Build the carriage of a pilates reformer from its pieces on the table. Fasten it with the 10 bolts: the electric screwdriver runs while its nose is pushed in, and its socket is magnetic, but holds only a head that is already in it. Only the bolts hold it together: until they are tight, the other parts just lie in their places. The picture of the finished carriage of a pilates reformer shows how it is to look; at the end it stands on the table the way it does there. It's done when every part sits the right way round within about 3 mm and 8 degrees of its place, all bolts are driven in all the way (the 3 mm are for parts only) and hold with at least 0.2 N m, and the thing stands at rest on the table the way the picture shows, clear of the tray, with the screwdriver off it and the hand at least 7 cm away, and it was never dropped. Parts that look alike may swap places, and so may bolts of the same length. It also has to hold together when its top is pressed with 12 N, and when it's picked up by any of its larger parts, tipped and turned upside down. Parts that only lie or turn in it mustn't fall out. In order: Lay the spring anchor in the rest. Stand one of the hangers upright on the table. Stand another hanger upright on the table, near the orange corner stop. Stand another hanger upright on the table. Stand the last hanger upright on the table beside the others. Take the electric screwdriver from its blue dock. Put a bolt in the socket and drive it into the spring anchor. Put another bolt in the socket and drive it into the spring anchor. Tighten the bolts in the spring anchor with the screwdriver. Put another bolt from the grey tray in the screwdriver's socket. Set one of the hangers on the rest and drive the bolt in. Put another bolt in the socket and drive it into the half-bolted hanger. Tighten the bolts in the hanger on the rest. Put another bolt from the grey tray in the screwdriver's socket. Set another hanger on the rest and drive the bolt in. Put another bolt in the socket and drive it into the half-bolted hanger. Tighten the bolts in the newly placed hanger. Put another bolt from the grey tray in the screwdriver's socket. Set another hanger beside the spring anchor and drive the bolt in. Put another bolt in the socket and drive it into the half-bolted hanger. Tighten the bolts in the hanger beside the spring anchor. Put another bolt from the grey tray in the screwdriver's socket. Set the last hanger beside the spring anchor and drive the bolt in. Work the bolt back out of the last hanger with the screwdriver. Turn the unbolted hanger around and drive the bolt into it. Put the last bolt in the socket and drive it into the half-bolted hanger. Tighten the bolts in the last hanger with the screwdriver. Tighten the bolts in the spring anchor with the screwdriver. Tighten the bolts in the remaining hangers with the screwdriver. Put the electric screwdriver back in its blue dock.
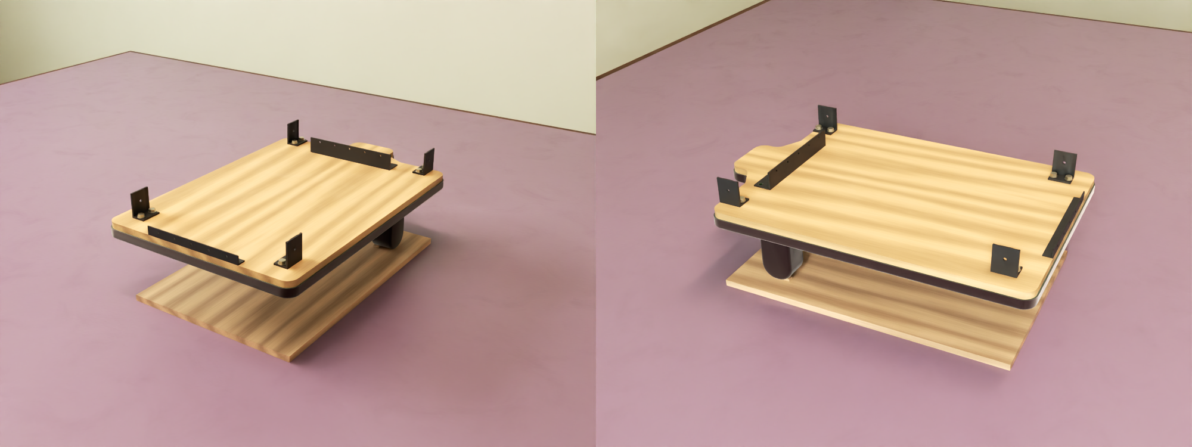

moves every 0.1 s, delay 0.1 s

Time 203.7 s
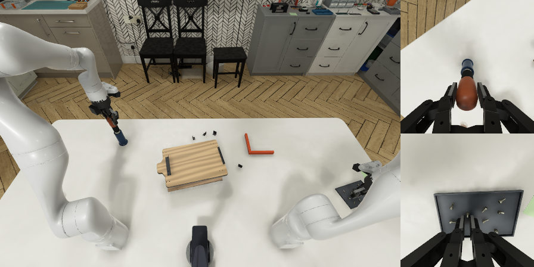C550 R676700325499600499597501525009e649552297 L394662403499600501587502451039e404541334

hold
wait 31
R500501500500500500495
R500501500500500500495
hold
hold
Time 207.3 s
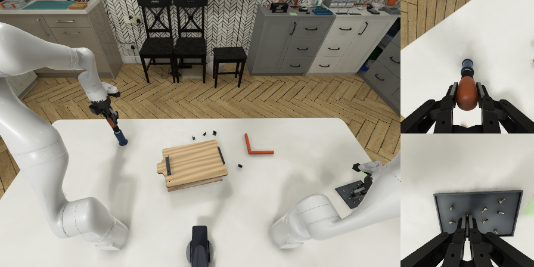C550 R676700325499600499597501525002e650552297 L394662403499600501587502451034e404541334

R500500500
R500496500
R500492500
R501489500
R500491500
R500494500
